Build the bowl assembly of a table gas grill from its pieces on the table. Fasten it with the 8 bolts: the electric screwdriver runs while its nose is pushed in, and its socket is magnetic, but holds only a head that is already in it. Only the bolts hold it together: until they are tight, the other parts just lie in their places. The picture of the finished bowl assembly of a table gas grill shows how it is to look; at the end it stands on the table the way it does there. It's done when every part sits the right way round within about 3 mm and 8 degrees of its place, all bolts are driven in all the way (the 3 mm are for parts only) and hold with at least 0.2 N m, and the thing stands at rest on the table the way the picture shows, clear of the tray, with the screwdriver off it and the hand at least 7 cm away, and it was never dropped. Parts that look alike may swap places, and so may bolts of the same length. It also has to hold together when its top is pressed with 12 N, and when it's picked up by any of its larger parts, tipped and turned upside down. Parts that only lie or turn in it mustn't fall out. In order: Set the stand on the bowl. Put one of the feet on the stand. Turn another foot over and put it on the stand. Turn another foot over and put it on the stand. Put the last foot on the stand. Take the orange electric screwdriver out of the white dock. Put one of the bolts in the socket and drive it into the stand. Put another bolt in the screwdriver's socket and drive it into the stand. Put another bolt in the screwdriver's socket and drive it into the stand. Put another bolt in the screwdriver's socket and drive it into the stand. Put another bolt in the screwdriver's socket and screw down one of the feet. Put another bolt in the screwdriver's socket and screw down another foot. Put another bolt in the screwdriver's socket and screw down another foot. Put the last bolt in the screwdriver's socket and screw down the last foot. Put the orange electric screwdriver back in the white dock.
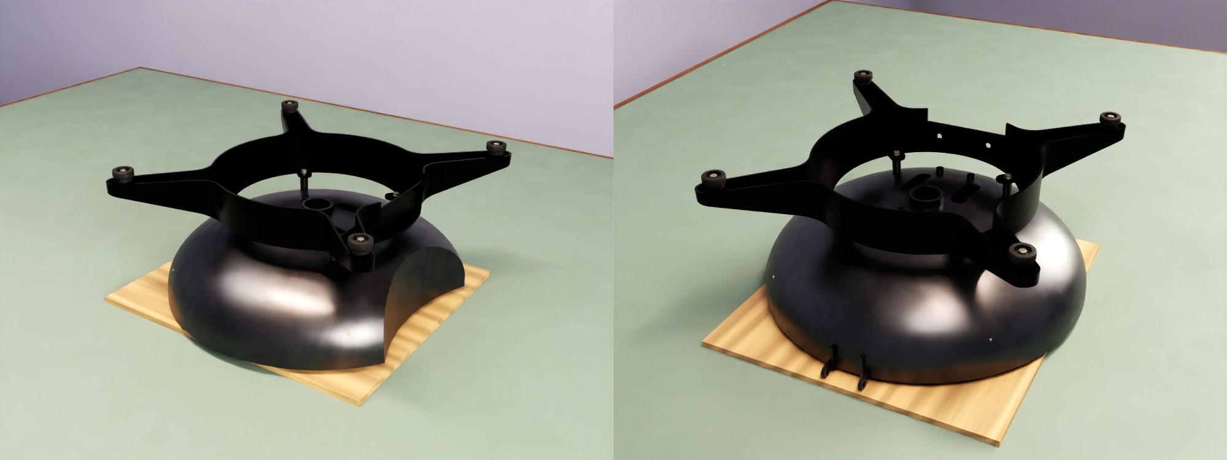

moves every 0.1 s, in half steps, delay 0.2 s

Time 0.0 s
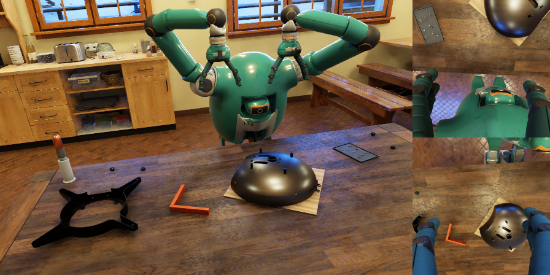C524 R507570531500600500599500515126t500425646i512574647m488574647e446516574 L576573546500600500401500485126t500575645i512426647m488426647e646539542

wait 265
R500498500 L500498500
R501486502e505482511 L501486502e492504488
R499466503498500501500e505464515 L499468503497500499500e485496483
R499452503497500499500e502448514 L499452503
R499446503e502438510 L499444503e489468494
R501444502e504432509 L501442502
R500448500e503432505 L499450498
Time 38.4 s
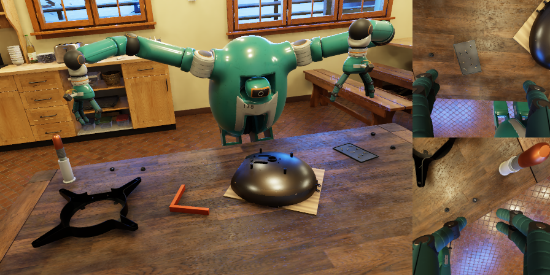C524 R376594522501600500408501538044t500469645i512530646m488530646e414533587 L631589520500600500401500485126t500575645i512426647m488426647e679542576

R470500507t500504499 L520508495
R482500504t500514496i500490498m500490498 L512504497
Rt500523491i500483495m500483495
Rt500497502i500500501m500500501
Rt500489504i500506502m500506502
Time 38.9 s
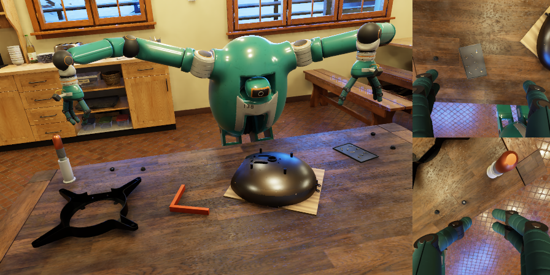C524 R367594524500600500408500538024t500481643i512522645m488522645e414535582 L637591519500600500401500485126t500575645i512426647m488426647e680543579

hold
hold
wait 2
B501499501
B503495506
B508488514
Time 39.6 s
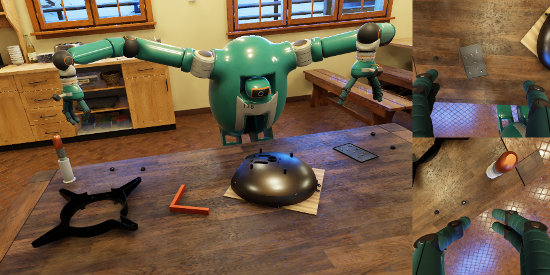C524 R367594524500600500408500538033t500474646i512524646m488524646e414535582 L637591519500600500401500485126t500575645i512426647m488426647e680543579

B513481522
B517475529
B520471534
B522468537
R500500500 B522467538
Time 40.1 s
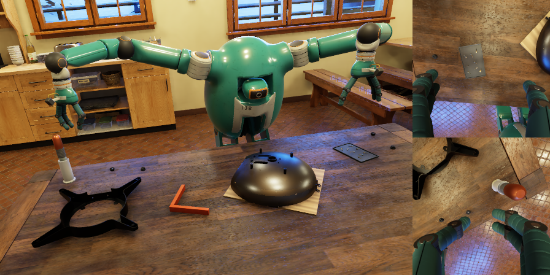C524 R366594508500600500405500533033t500474646i512524646m488524646e409534569 L636591518500600500402500479126t500575645i512426647m488426647e676543581

B522468539
B521470537
B519473532
B515478525
B511484519
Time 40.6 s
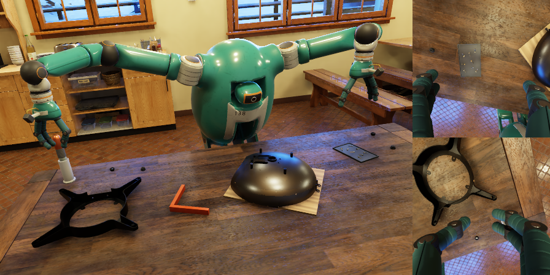C524 R369594468500600500402500519033t500474646i512524646m488524646e403534535 L634591517500600500406500465126t500575645i512426647m488426647e665543585

B506491511
hold
hold
hold
hold
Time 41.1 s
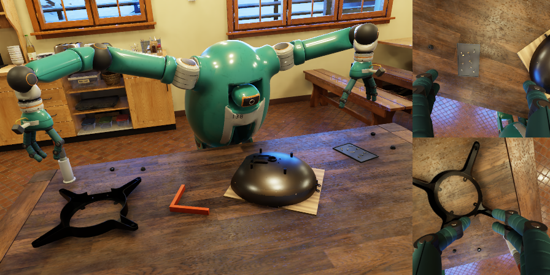C524 R371595451500600500401500513033t500474646i512524646m488524646e401535520 L633591516500600500409500460126t500575645i512426647m488426647e660543586

hold
hold
hold
hold
hold
hold
